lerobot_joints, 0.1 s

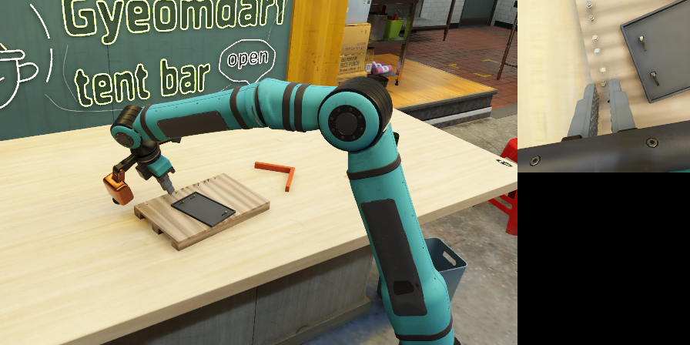R joints -27 21 90 -24 79 -62, 769 267 58, 6 -42 -90, -99 -11 -1, 13. Base. Camera -257 784 725, 68 -56 -47, -60 -80 7
{"j1.pos": -27.5, "j2.pos": 20.8, "j3.pos": 90.3, "j4.pos": -24.3, "j5.pos": 79.1, "j6.pos": -62.2, "grip.pos": 12, "forward.pos": 0.0, "left.pos": 0.0, "turn_left.pos": 0.0}

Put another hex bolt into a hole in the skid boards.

{"j1.pos": -25.2, "j2.pos": 18.4, "j3.pos": 90.7, "j4.pos": -17.1, "j5.pos": 76.8, "j6.pos": -67.5, "grip.pos": 9, "forward.pos": 0.0, "left.pos": -0.1, "turn_left.pos": 0.0}
